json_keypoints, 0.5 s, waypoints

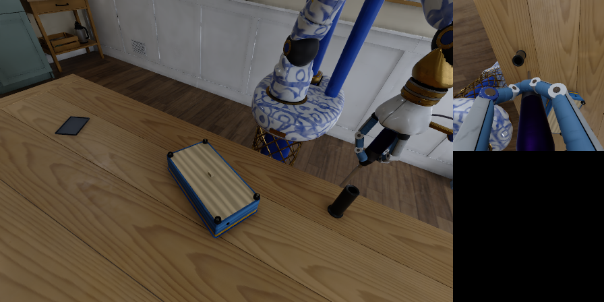R 364 279 263, 0 -1 -100, 74 -67 1, 22, tips 0 -15 145, 10 -13 138, 1 25 142. Base. Camera 854 129 577, -67 -30 -68, -48 87 9
{"arm": {"points": [364.3, 280.7, 382.5, 348.6, 293.1, 262.3, 379.5, 264.9, 262.7], "thumb": [0.0, -15.3, 145.1], "index": [10.5, -12.9, 138.3], "middle": [1.5, 24.9, 142.0]}, "base": [0.0, 0.0, 0.000]}

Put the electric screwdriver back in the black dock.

{"arm": {"points": [337.2, 310.6, 382.8, 326.5, 318.6, 262.7, 346.6, 300.3, 262.8], "thumb": [0.0, 4.8, 133.8], "index": [-10.1, -5.4, 129.9], "middle": [14.1, -8.2, 126.3]}}
